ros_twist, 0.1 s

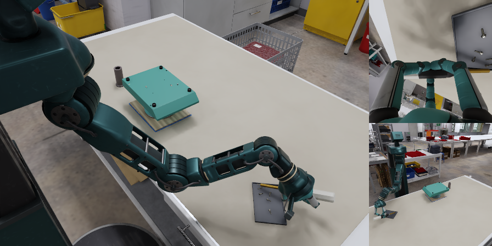R 560 -389 66, 49 -15 -86, 8 99 -12, 15, tips 0 -7 143, 7 4 144, -28 16 153. Base. Camera -33 -556 813, 46 59 -67, 79 -61 1

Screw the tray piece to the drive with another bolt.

twist: {linear: {x: 0.004, y: 0.003, z: 0.027}, angular: {x: 0.00, y: 0.00, z: 0.00}}
gripper: {position: 0.000}
thumb: {thumb_x: 0.000, thumb_y: 0.000, thumb_z: 0.000}
index: {index_x: 0.000, index_y: 0.000, index_z: 0.000}
middle: {middle_x: 0.000, middle_y: 0.000, middle_z: 0.000}
cmd_vel: {linear: {x: 0.000, y: 0.000}, angular: {z: 0.00}}
